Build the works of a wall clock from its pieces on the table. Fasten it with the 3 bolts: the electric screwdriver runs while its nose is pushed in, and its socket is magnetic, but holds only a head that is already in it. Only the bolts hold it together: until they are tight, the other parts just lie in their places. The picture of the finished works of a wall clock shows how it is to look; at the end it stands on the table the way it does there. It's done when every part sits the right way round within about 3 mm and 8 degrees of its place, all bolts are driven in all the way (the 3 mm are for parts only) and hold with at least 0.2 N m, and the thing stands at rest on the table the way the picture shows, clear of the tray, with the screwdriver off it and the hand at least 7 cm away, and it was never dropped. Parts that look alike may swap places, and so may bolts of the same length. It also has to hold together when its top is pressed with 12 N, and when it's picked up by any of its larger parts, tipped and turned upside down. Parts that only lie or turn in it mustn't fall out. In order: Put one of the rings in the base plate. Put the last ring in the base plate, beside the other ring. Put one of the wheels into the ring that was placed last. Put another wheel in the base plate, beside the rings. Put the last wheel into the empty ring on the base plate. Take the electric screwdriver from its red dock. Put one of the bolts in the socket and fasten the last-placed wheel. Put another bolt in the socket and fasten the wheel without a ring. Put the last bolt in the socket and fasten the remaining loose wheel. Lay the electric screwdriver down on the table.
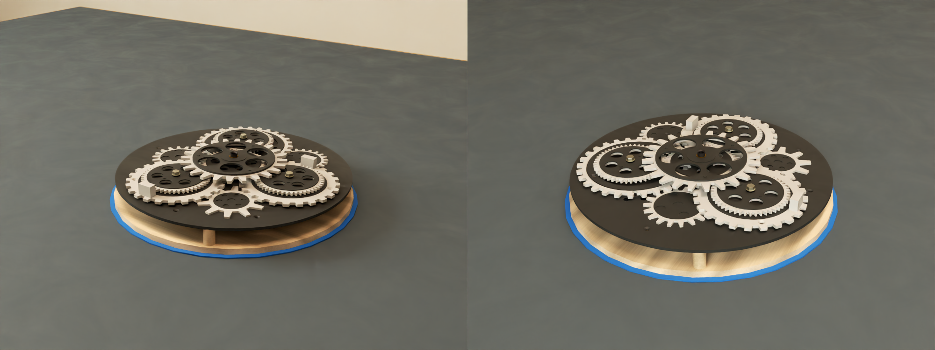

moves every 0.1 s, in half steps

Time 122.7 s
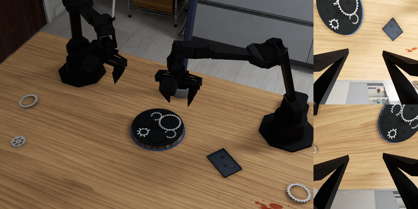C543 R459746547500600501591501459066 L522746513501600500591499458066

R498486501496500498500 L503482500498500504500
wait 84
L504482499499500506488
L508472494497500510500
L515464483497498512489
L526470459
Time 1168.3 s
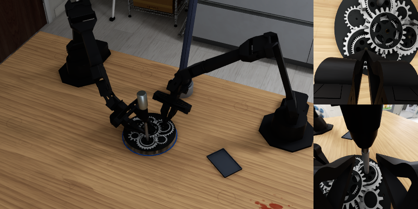C543 R491785520571540442439496421040 L512802541475594478410486540001

hold
hold
hold
hold
hold
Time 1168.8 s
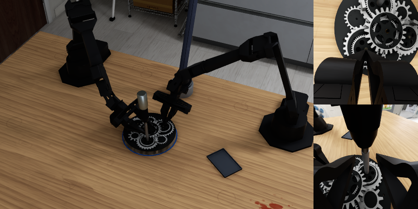C543 R491785520571540442439496421040 L512802541475594478410486540001

hold
hold
hold
hold
hold
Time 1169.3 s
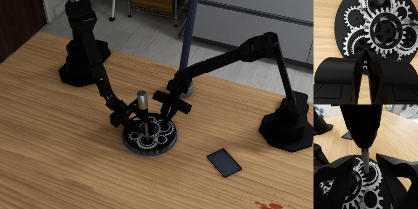C543 R491785520571540442439496421040 L512802541475594478410486540001

hold
hold
hold
hold
hold
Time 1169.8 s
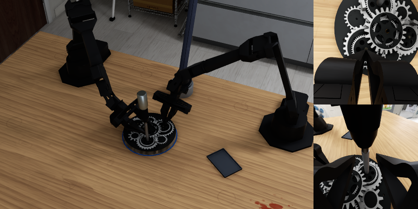C543 R491785520571540442439496421040 L512802541475594478410486540000

hold
hold
hold
hold
hold
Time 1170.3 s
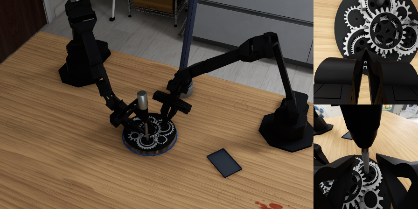C543 R491785520571540442439496421040 L512802541475594478410486540000

hold
hold
hold
hold
hold
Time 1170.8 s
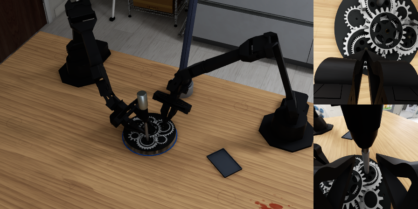C543 R491785520571540442439496421040 L512802541475594478410486540000

hold
hold
hold
hold
hold
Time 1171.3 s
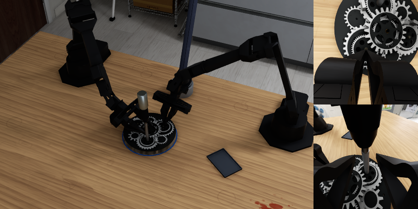C543 R491785520571540442439496421040 L512802541475594478410486540000

hold
hold
hold
hold
R502458496
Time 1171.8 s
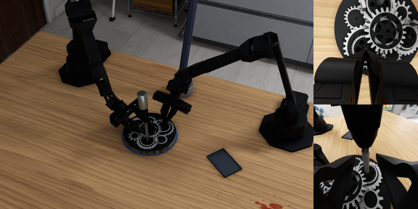C543 R491785521571540442439496421040 L512802541475594478410486540000

hold
hold
hold
hold
hold
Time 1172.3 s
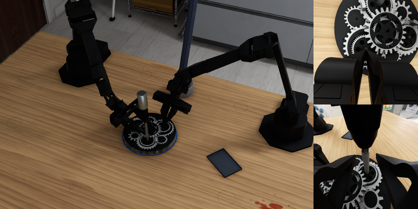C543 R491785521571540442439496421040 L512802541475594478410486540000

R502458496492500496460
R503452495
R507446489
R507444487
R507444487
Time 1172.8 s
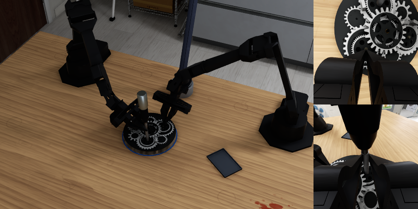C543 R491785520571541443439496421011 L512802541475594478410486540000

R505454493
R502464499
R499476498
R496492498
R495496497
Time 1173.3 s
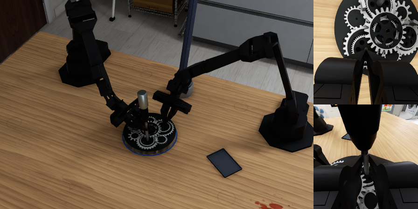C543 R491785520571539442439495421011 L512802541475594478410486540000

R495498497
hold
hold
hold
hold
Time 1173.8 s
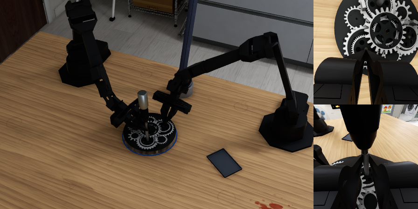C543 R491785520572537441439494421011 L512802541475594478410486540000

hold
hold
hold
hold
R499490496497498500500
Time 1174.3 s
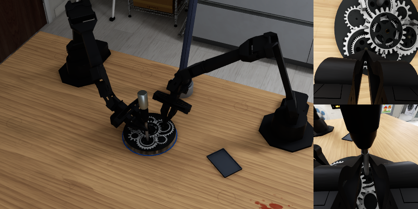C543 R491785520572537441439494421011 L512802541475594478410486540000

R503482490496494498500
R507478489495486497500
R507476489493476495500
R508474491492466496500
R509474493492460496500
